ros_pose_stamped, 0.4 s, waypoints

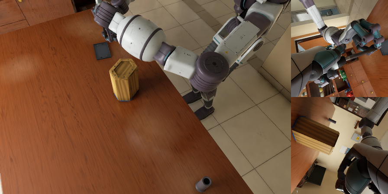R 742 -160 247, 94 31 -14, -30 95 11, 0, tips 24 51 132, 28 66 136, 9 56 79. L 777 -215 375, 54 -74 -40, 83 55 9, 0, tips 85 -117 97, 32 -42 86, 7 -40 72. Base. Camera 962 710 1008, -26 -49 -83, -89 46 1
right_pose: {position: {x: 0.7421, y: -0.1596, z: 0.2465}, orientation: {x: -0.076, y: 0.750, z: 0.141, w: 0.642}}
right_gripper: {position: 0.0000}
right_thumb: {thumb_x: 0.0243, thumb_y: 0.0513, thumb_z: 0.1320}
right_index: {index_x: 0.0280, index_y: 0.0656, index_z: 0.1360}
right_middle: {middle_x: 0.0089, middle_y: 0.0557, middle_z: 0.0795}
left_pose: {position: {x: 0.7768, y: -0.2147, z: 0.3747}, orientation: {x: 0.415, y: 0.728, z: -0.225, w: 0.498}}
left_gripper: {position: 0.0000}
left_thumb: {thumb_x: 0.0848, thumb_y: -0.1173, thumb_z: 0.0975}
left_index: {index_x: 0.0315, index_y: -0.0423, index_z: 0.0858}
left_middle: {middle_x: 0.0072, middle_y: -0.0398, middle_z: 0.0721}
base: {forward: 0.0000, left: 0.0000, turn_left: 0.000}

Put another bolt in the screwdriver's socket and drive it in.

right_pose: {position: {x: 0.7411, y: -0.1614, z: 0.2485}, orientation: {x: -0.092, y: 0.747, z: 0.152, w: 0.641}}
right_thumb: {thumb_x: 0.0250, thumb_y: 0.0538, thumb_z: 0.1314}
right_index: {index_x: 0.0280, index_y: 0.0624, index_z: 0.1339}
right_middle: {middle_x: 0.0088, middle_y: 0.0549, middle_z: 0.0831}
left_pose: {position: {x: 0.7761, y: -0.2140, z: 0.3756}, orientation: {x: 0.413, y: 0.731, z: -0.227, w: 0.493}}
left_thumb: {thumb_x: 0.0836, thumb_y: -0.1181, thumb_z: 0.0978}
left_index: {index_x: 0.0319, index_y: -0.0430, index_z: 0.0795}
left_middle: {middle_x: 0.0073, middle_y: -0.0452, middle_z: 0.0697}
base: {forward: -0.0009, left: 0.0001, turn_left: 0.000}
